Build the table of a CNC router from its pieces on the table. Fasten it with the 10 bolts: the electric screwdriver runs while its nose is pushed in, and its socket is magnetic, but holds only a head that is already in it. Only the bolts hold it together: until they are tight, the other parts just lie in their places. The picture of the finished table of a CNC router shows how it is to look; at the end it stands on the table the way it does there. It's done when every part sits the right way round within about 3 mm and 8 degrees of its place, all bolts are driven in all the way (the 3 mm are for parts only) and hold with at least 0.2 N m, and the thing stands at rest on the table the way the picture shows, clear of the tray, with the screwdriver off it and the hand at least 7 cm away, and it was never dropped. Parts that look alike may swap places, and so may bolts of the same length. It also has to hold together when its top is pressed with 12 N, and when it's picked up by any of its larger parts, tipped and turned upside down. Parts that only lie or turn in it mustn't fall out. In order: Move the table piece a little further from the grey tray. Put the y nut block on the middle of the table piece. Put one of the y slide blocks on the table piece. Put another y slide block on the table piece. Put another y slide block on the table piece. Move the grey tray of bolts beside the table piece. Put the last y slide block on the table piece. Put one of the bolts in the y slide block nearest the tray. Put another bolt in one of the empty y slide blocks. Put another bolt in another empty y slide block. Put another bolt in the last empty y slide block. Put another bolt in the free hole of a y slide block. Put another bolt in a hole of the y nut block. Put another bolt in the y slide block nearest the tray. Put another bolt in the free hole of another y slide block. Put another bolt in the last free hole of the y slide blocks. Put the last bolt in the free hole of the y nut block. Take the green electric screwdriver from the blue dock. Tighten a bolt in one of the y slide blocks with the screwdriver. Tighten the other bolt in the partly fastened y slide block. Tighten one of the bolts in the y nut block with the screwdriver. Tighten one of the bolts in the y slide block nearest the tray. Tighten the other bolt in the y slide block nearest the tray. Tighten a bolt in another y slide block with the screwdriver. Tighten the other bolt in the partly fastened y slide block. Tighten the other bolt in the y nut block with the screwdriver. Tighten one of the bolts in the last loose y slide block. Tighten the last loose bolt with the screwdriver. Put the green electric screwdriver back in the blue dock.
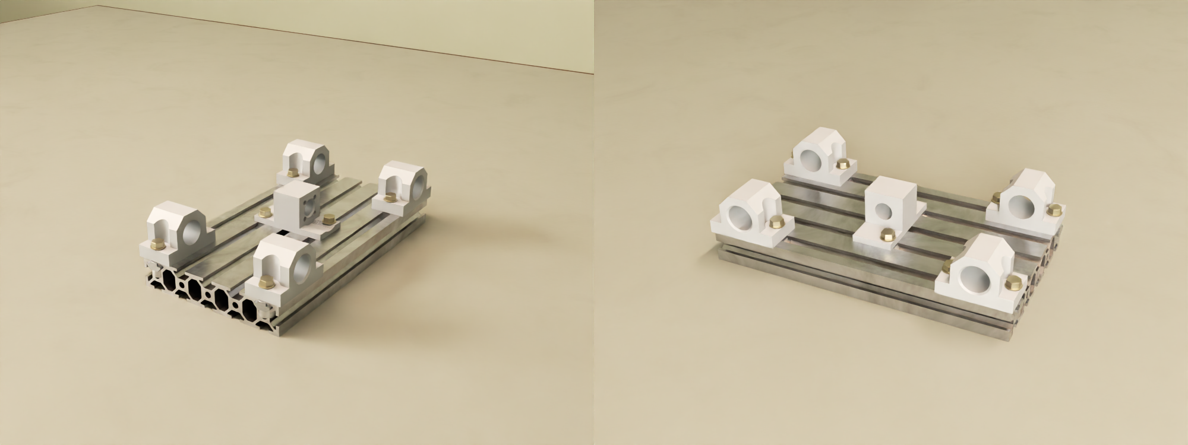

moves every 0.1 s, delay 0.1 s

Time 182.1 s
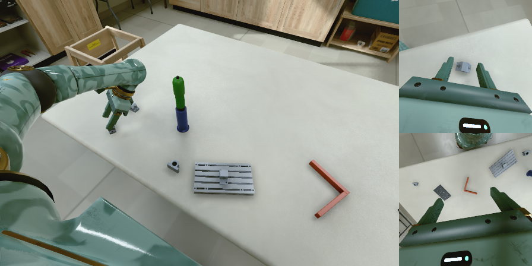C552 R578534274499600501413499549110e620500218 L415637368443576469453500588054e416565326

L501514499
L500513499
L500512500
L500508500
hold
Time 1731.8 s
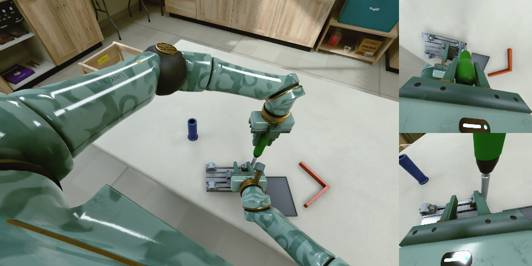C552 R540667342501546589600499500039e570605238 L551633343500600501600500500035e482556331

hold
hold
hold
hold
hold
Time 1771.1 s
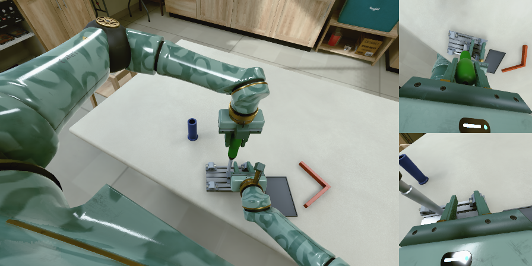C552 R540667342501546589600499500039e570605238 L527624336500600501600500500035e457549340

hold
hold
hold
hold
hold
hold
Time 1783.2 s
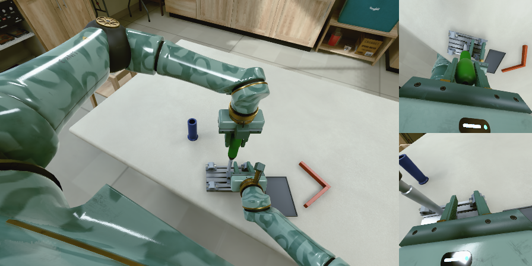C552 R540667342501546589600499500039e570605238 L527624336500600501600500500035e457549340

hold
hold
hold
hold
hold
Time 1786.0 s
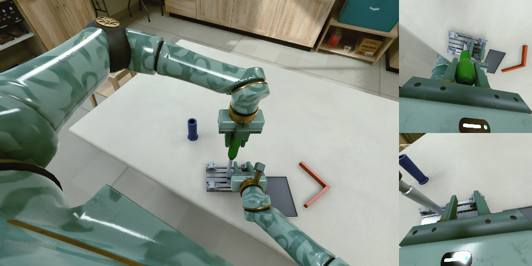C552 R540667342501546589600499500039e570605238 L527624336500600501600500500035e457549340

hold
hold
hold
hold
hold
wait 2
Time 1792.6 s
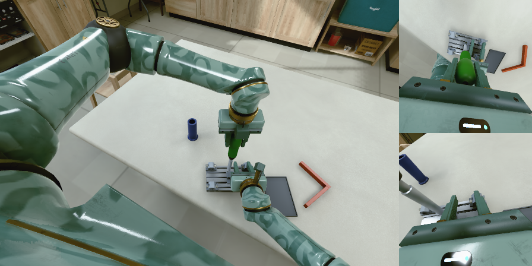C552 R540667342501546589600499500039e570605238 L527624336500600501600500500035e457549340

hold
hold
hold
hold
hold
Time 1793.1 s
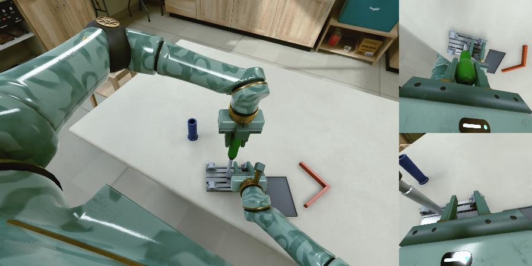C552 R540667342501546589600499500039e570605238 L527624336500600501600500500035e457549340

hold
hold
hold
hold
hold
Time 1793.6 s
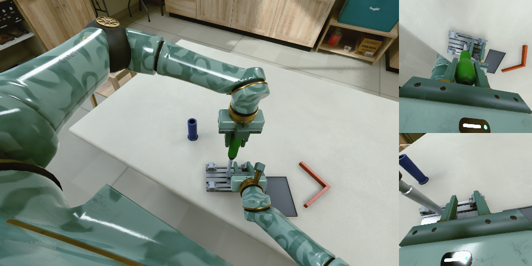C552 R540667342501546589600499500039e570605238 L527624336500600501600500500035e457549340

hold
hold
hold
hold
L500501502
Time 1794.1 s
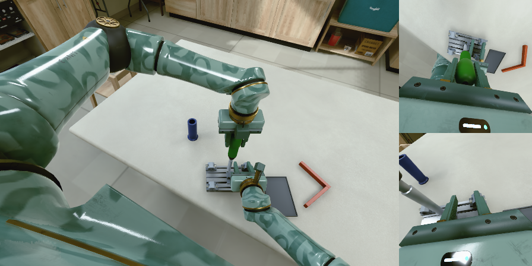C552 R540667342501546589600499500039e570605238 L527624336500600501600500500035e457549340

L500505505
L501508505
L501509504
L500508502
L500508500
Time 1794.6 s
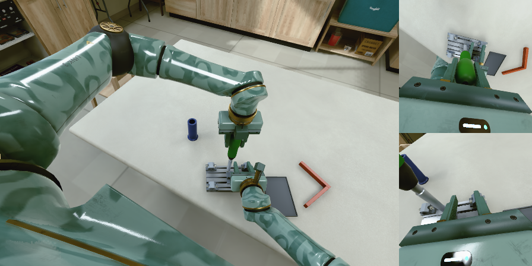C552 R540667342501546589600499500039e570605238 L527628338500600501600500500035e458551339

L500505499
hold
L500499500
hold
hold
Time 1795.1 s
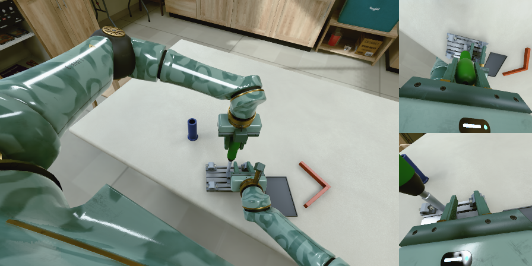C552 R540667342501546589600499500039e570605238 L527631338500600501600500500035e458553339

hold
hold
hold
hold
hold
hold
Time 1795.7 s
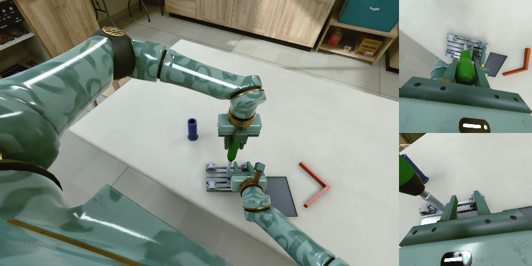C552 R540667342501546589600499500039e570605238 L527631338500600501600500500035e458553339

hold
hold
hold
hold
hold
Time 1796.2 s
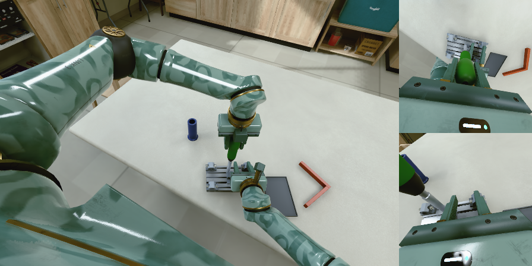C552 R540667342501546589600499500039e570605238 L527631338500600501600500500035e458553339

hold
hold
hold
hold
hold
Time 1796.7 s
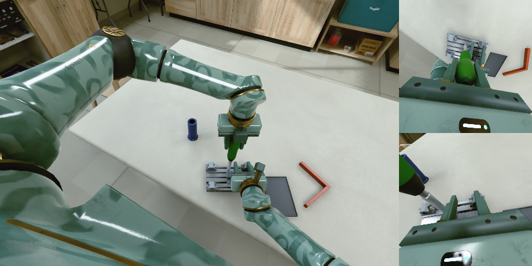C552 R540667342501546589600499500039e570605238 L527631338500600501600500500035e458553339

L501500500
hold
L500500500
L500501500
hold
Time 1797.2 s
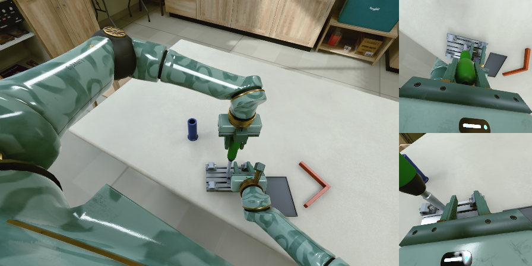C552 R540667342501546589600499500039e570605238 L528631338500600501600500500035e458553339

L500502500
L500503499
L500504499
hold
L500503500500500500500
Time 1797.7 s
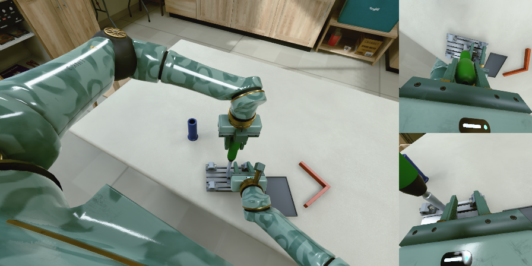C552 R540667342501546589600499500039e570605238 L528631338500600501600500500035e458553339

hold
hold
hold
hold
hold
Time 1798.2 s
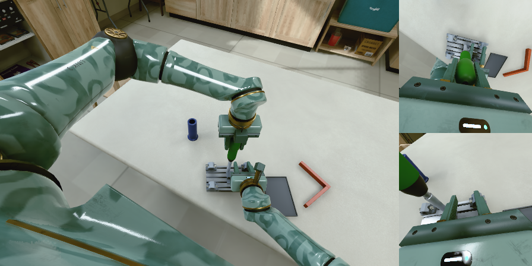C552 R540667342501546589600499500039e570605238 L528632338500600501600500500035e459553339

L499502500
hold
L500502499
L500502499
hold
hold
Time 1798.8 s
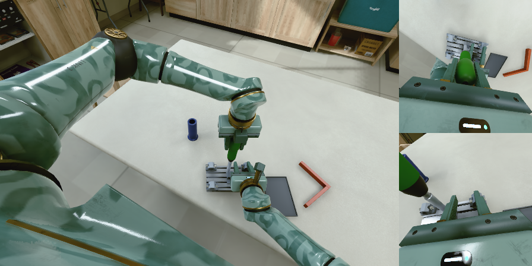C552 R540667342501546589600499500039e570605238 L528632338500600501600500500035e459554339

hold
hold
hold
hold
hold
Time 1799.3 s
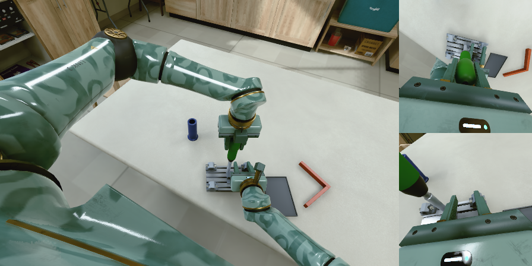C552 R540667342501546589600499500039e570605238 L528632338500600501600500500035e458554339

hold
hold
hold
hold
hold
hold
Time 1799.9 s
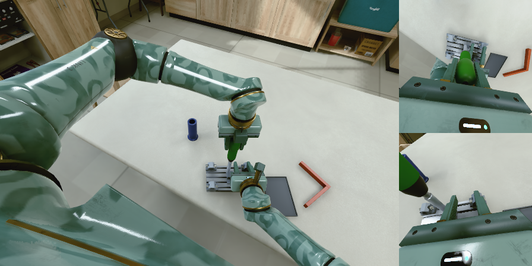C552 R540667342501546589600499500039e570605238 L528632338500600501600500500035e458554339

hold
L499503500
L499504500
L499504500
L499505500
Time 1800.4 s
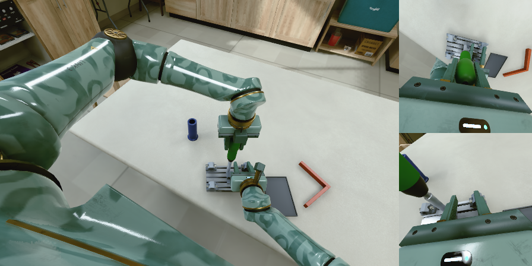C552 R540667342501546589600499500039e570605238 L528632338500600501600500500035e458554339

hold
hold
hold
hold
hold
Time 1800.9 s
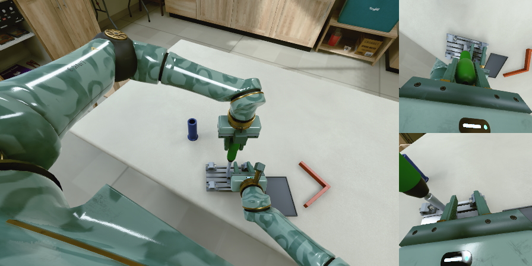C552 R540667342501546589600499500039e570605238 L528633338500600501600500500035e458554339

hold
hold
hold
hold
hold
